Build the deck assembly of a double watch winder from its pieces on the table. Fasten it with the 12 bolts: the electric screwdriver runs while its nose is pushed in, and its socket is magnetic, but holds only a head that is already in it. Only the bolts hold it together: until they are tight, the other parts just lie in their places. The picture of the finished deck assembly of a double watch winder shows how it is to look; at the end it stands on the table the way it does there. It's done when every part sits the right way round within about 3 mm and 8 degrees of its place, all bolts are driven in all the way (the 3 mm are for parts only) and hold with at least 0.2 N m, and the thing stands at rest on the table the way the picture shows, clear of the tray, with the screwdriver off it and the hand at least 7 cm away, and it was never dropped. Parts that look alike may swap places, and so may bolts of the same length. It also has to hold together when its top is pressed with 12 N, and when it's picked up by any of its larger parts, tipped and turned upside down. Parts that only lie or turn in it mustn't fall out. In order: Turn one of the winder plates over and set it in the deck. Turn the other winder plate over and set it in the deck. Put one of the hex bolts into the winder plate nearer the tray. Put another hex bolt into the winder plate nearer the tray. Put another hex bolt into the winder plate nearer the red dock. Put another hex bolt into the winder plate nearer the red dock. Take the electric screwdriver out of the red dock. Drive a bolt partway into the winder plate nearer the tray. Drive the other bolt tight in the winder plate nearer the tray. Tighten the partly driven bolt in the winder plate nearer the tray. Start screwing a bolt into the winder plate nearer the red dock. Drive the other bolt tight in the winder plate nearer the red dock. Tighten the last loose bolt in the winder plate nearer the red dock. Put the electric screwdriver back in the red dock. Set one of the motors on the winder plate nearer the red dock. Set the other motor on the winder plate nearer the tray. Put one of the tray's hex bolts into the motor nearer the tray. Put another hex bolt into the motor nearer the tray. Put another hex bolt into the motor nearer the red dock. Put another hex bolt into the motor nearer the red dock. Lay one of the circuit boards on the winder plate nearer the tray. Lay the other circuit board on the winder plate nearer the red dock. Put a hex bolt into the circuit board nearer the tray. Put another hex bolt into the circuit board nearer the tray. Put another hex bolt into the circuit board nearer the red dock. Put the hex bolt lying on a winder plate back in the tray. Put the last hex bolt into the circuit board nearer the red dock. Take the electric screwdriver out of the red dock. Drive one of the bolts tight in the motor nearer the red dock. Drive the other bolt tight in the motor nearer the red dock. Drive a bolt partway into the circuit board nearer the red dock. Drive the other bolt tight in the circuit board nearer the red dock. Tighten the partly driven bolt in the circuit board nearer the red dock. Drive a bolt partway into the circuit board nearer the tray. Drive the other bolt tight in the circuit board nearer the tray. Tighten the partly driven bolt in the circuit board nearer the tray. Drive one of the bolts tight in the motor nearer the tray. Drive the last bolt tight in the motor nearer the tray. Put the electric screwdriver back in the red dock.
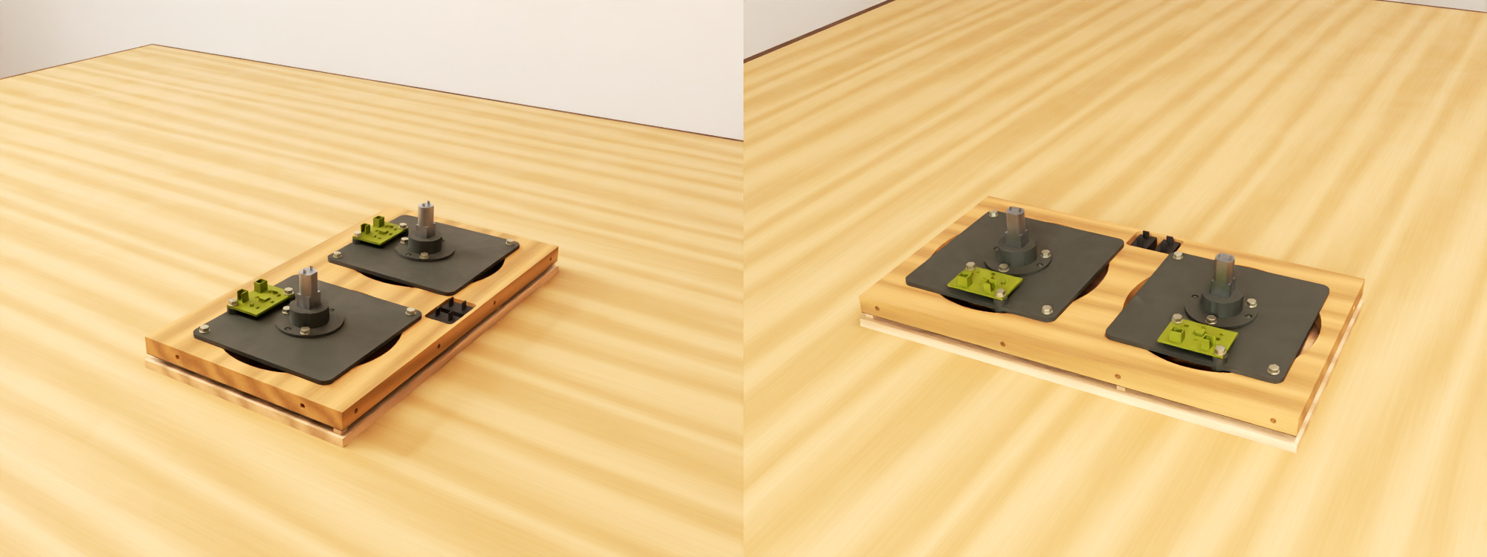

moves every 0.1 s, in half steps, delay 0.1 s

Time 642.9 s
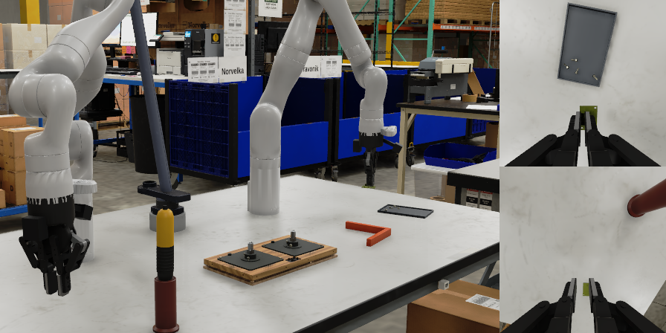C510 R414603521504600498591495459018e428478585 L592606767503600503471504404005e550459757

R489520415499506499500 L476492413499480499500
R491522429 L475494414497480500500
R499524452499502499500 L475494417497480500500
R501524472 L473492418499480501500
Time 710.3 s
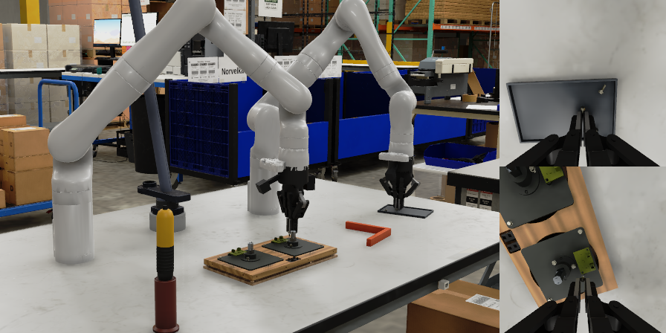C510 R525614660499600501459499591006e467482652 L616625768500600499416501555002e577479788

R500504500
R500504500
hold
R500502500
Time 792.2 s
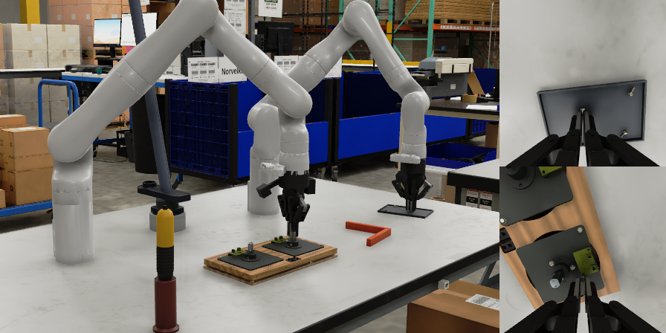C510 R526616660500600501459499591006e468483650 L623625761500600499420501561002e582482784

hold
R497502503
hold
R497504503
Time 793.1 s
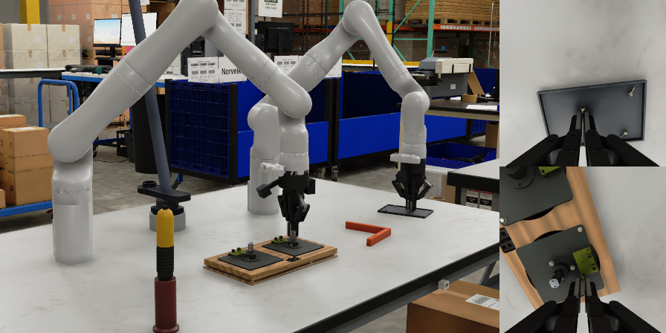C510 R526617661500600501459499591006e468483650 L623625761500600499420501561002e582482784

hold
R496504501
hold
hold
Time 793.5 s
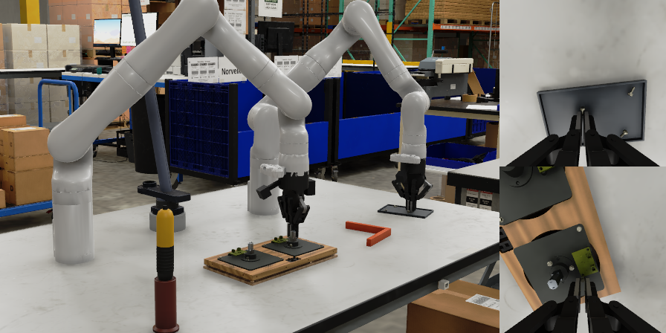C510 R526617661500600501459499591006e468483650 L623625761500600499420501561002e582482784

R494506503
R493506501
R494506500
hold
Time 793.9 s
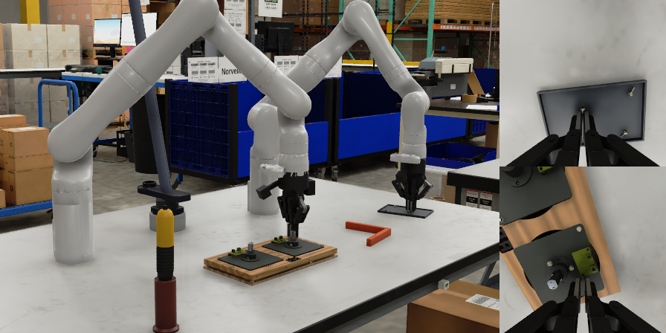C510 R526617661501600501459500591006e468483650 L623625761500600499420501561002e582482784

R496504498
R497504500
hold
hold
hold
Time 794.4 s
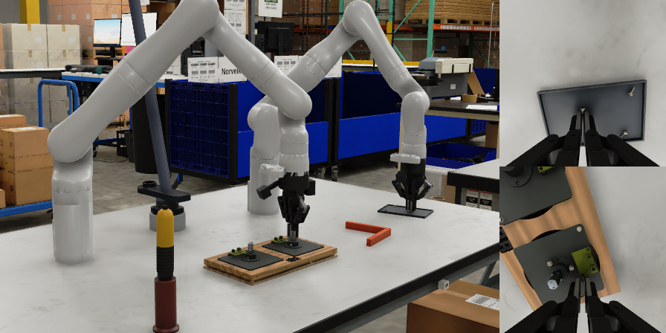C510 R526617661500600501459499591006e468483650 L623625761500600499420501561002e582482784

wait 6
R496504498
hold
R494504500
hold
R493506501
hold
R494506503
R496506501
R496504501
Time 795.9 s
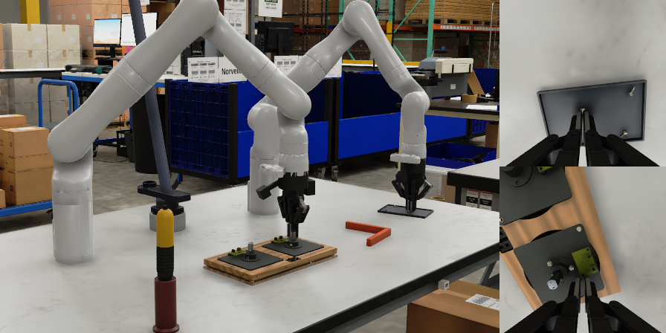C510 R526617661500600501459500591006e468483651 L623625761500600499420501561002e582482784

R494504500
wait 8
R496504498
hold
R496504501
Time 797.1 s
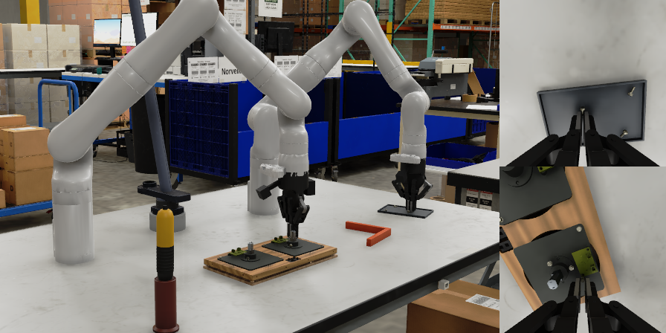C510 R526617661500600501459499591006e468483650 L623625761500600499420501561002e582482784

hold
hold
R494504500
hold
hold
R496504498
hold
R494504500
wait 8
R494502500
hold
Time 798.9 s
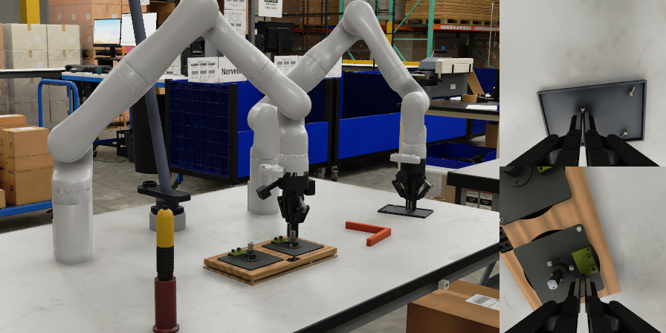C510 R526617661501600501459499591006e468483650 L623625761500600499420501561002e582482784

hold
R497502500501500501514
R497502500501500501505
hold
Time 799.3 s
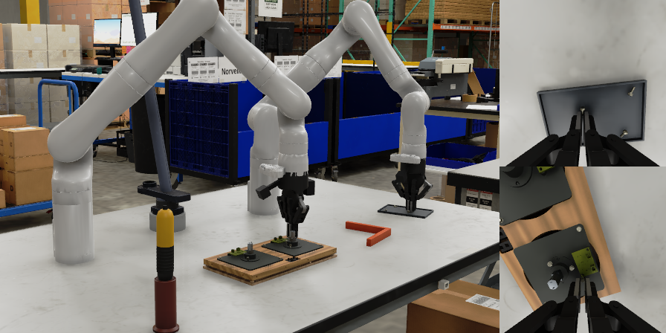C510 R526617661500600501459499591006e468483650 L623625761500600499420501561002e582482784

R497502500499500501500
R501496501 L499502501
R501492501 L499496501
R503484500 L497488500
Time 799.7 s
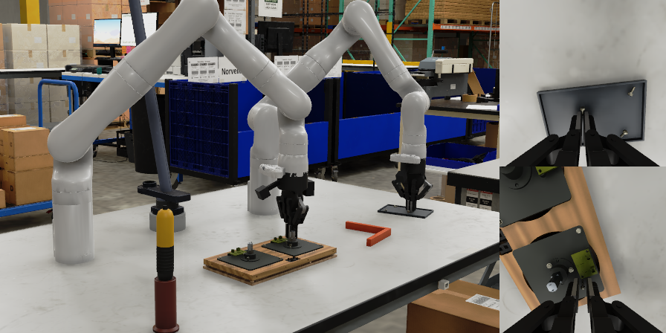C510 R525617661499600501459499591011e468483650 L623625761500600499420501561002e581482784

R503468500 L497472494
R504454502501506499500 L489460485497498503500
R507444504506518497500 L474456469493498504500
R512448508511536498500 L459458456490498507500
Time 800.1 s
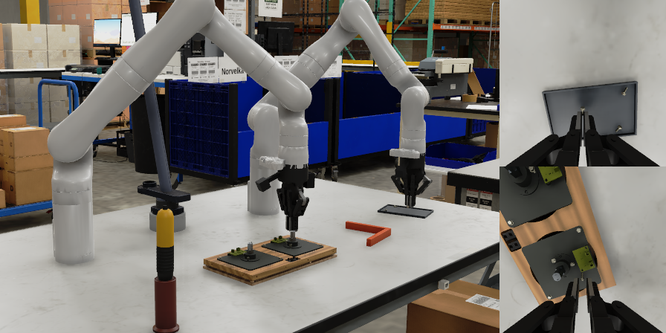C510 R526608661500600503464498593011e464479649 L620617757499600497420501560002e576478785

R524460514516558496500e483486499 L450462446487498509500
R528474518521572497500 L444468446487496509500
R530478524526578498500 L441472437484498509500
R532478520527578500500 L442472431484498509500
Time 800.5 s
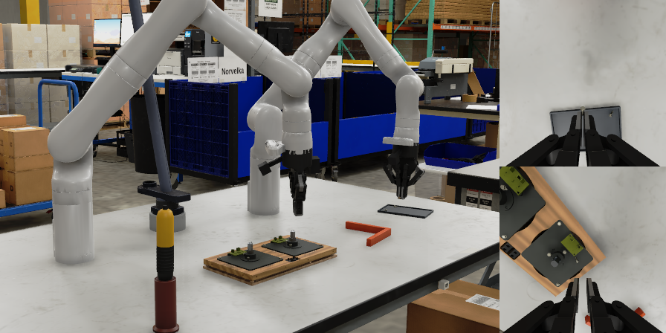C510 R530601664506599513505486599011e461476649 L610611747494599489419501558002e570473786

R533478521530578502500 L442472431484496509500
R532478520531580507500 L437472430484496512500
R532478520534580510500 L436476434484496512500
R532476522535578511500 L432478432483498511500
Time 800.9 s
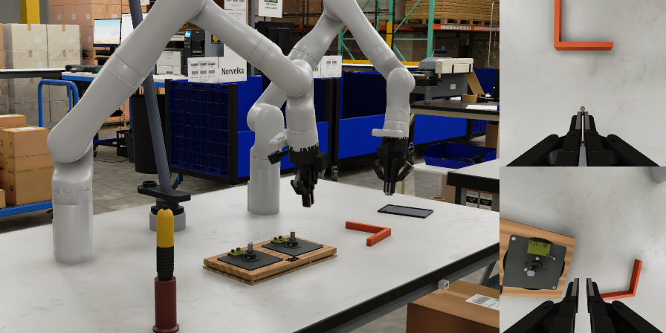C510 R537597669515595528560469574011e460476647 L597604732487597478417502556002e566471786

R532478520536576515500 L432480432483496511500
R532478522539574518500 L436480431483496511500
R533480518540572523500 L440480430483498511500
R532480520542570524500 L440482433484498512500
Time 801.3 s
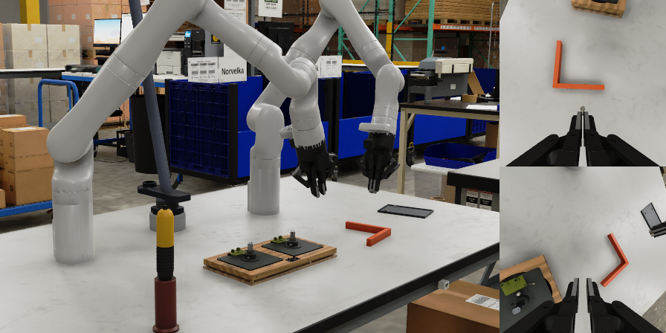C510 R544592674524588542592466519011e461477644 L583600717481592466416502554002e564470786

R532480520542568524500 L440484433484496512500
R532482520541564527500 L440484433483496511500
R530490524540554525500 L440484433483498511500
R529502525530540518500e520518501 L443486436485498511500
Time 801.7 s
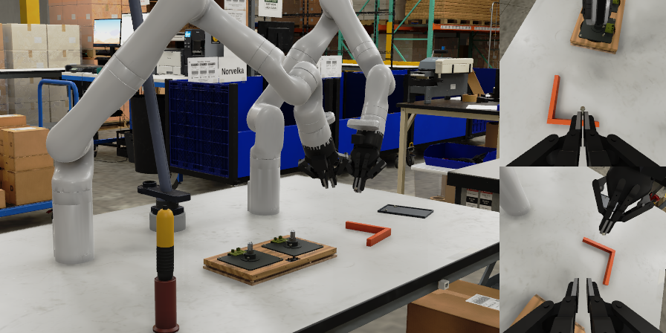C510 R551588678531579553593487464011e464479642 L570596703475586456414501552002e566471786

R523514525519524512500 L452490446487498509500
R515520522508510506500 L469494466491498505500
R509520516 L485498481494498503500
R505510512
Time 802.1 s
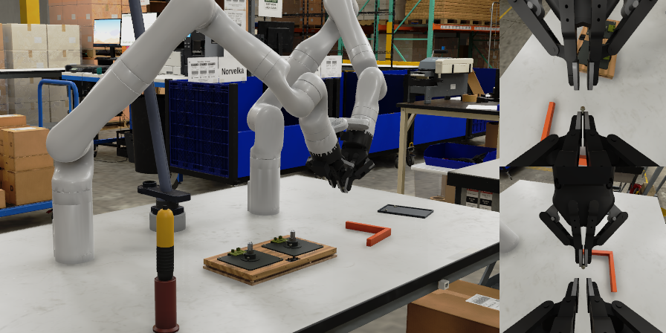C510 R555591683534575557586500449011e468482643 L561594693471581450414500550002e569473786

R501506504 L500498497
hold
hold
R500500500
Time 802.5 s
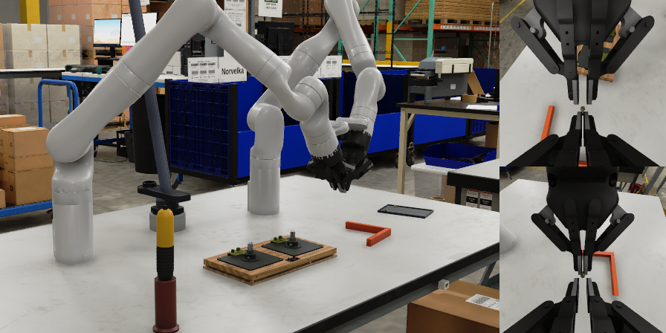C510 R556592684534574557586499450011e468483643 L561594693471581449414500550002e570473786

hold
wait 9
R501500501494500503500
R503500503491500505500
R504500507486500508500
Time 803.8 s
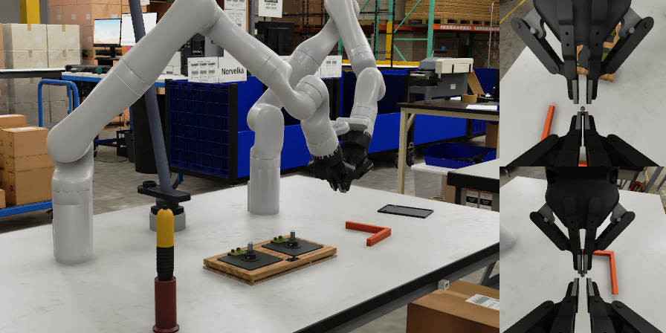C510 R556592685533577555586499450011e468483646 L561594693471581449414500550002e570473786

R504504504483500508500
R503504509488500505500
R503506506
R503506503499500501500
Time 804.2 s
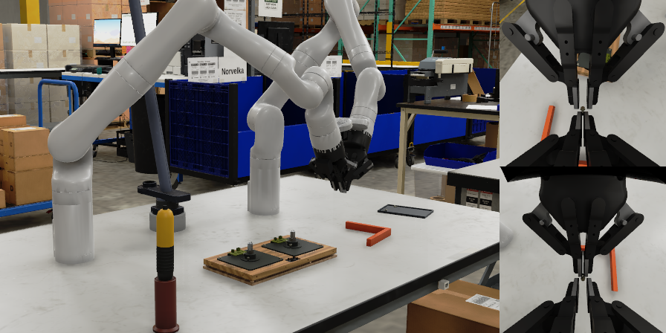C510 R557593685530582549586499449011e468483652 L561594693471581449414500550002e570473786

hold
hold
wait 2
R500500500500500500489
hold
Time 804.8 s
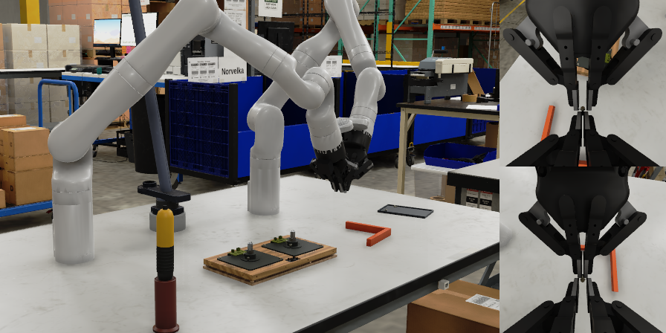C510 R557593686529582548586499450011e469484652 L561594693471581449413500550002e570473786

hold
hold
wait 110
L500500500500500500503
hold
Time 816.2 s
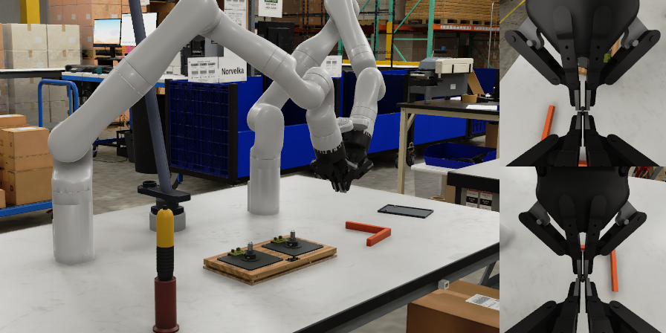C510 R557593686529582548586499450006e469484652 L561594693471581449414500550002e570473786

hold
R499498499 L503498503
R497492494 L505494509
R495482488 L512488519
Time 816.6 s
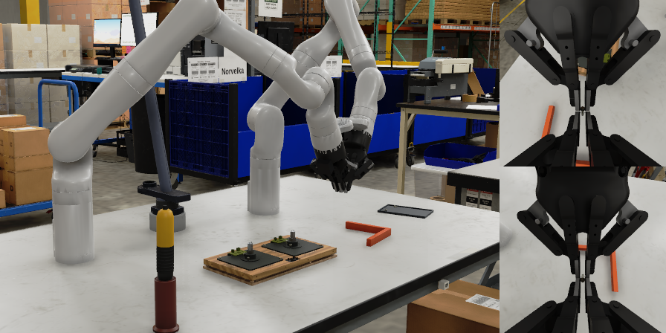C510 R557593686529582549586499450006e468483652 L561594693471581449414500550008e569473787

R489476483497496497500 L517486528500502500500
R480480478490482493500 L527488541503504497500
R471490475482466489500 L534494551504506493500
R466500475475454485500e482484478 L539504557506508489500
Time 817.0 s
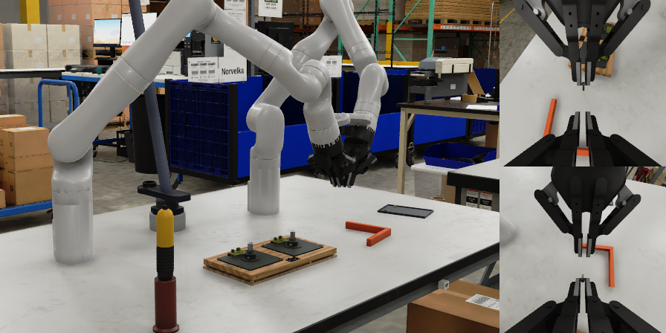C510 R553588682528584547590493458006e465480651 L566591700471582450415502552008e564471792

R463510475471446481500 L537514561508512488500
R461516476470442479500 L540518561510512488500
R461514479471440481500 L542520562510512488500
R461512479471438483500 L543520564510512488500
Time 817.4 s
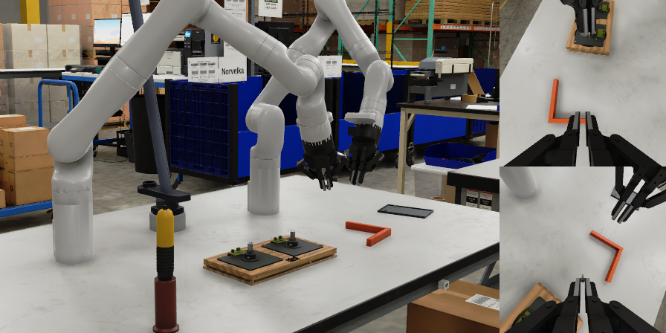C510 R545591676523589539597475500006e461476647 L574594713475587457419506559008e561471795

R460516477472436485500 L544522562510514488500
R461516476471434486500 L543520561512514486500
R460518475472432488500 L546522564512514486500
R458516479475432491500 L544522565512514486500
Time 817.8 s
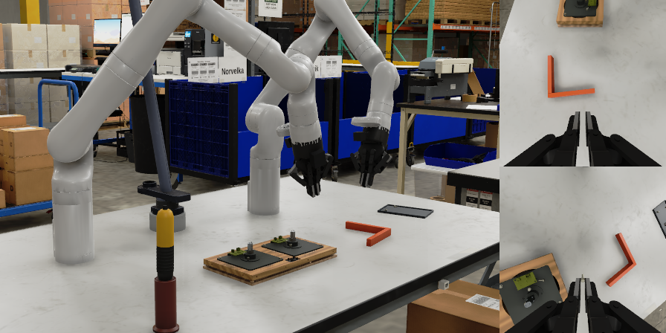C510 R537594671517594530580470551006e458474647 L584598727480592466426509567008e561472797

R458518476475432491500 L543522564512514489500
R461516476476432492500 L542520562512514489500
R461516476477430496500 L543520564513514488500
R460516475479430498500 L543518567513514488500
